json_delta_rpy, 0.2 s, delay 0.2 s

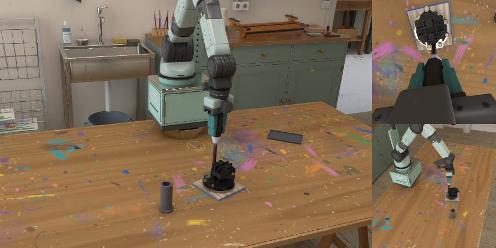R 455 -46 203, 0 -1 -100, 33 -94 1, 30. Camera 1626 -619 775, -86 34 -39, 35 94 4

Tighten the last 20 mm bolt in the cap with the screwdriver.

{"arm": {"grip": 0.00}}
